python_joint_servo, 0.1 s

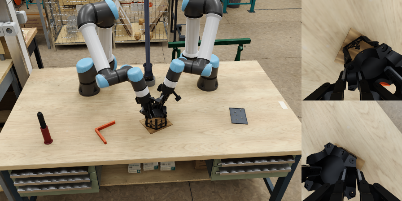R joints 25 15 114 139 77 -32, 478 -13 114, 4 28 -96, 85 -51 -11, 22. L joints 24 4 131 146 74 -99, 388 54 104, 6 -33 -94, 82 -52 23, 22. Camera 1720 -79 1168, -79 4 -61, 6 100 -1
right.servo_j([0.442, 0.261, 1.991, 2.421, 1.342, -0.555])
right.gripper.move(0.022)
left.servo_j([0.420, 0.065, 2.289, 2.552, 1.292, -1.720])
left.gripper.move(0.022)

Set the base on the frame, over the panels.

right.servo_j([0.442, 0.267, 1.991, 2.423, 1.341, -0.552])
right.gripper.move(0.012)
left.servo_j([0.421, 0.075, 2.295, 2.570, 1.294, -1.720])
left.gripper.move(0.012)
